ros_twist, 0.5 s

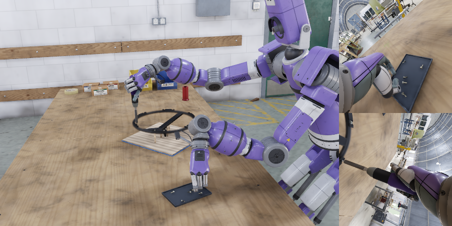R 788 -225 272, 91 -16 -39, 16 99 -4, 0, tips 66 95 79, 21 40 86, 5 32 75, -11 26 59. L 557 246 21, 0 0 -100, -20 -98 0, 4, tips 17 -33 106, 18 -61 108, 6 -44 74, -10 -41 66. Base. Camera 765 1236 646, -12 -94 -32, -99 14 -4

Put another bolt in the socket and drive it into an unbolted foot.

right_twist: {linear: {x: -0.001, y: -0.001, z: -0.011}, angular: {x: 0.00, y: 0.00, z: 0.00}}
right_gripper: {position: 0.000}
right_thumb: {thumb_x: 0.000, thumb_y: 0.000, thumb_z: 0.000}
right_index: {index_x: 0.000, index_y: 0.000, index_z: 0.000}
right_middle: {middle_x: 0.000, middle_y: 0.000, middle_z: 0.000}
right_ring: {ring_x: 0.000, ring_y: 0.000, ring_z: 0.000}
left_twist: {linear: {x: 0.000, y: 0.000, z: 0.000}, angular: {x: 0.00, y: 0.00, z: 0.00}}
left_gripper: {position: 0.004}
left_thumb: {thumb_x: 0.000, thumb_y: 0.000, thumb_z: 0.000}
left_index: {index_x: 0.000, index_y: 0.000, index_z: 0.000}
left_middle: {middle_x: 0.000, middle_y: 0.000, middle_z: 0.000}
left_ring: {ring_x: 0.000, ring_y: 0.000, ring_z: 0.000}
cmd_vel: {linear: {x: 0.000, y: 0.000}, angular: {z: 0.000}}
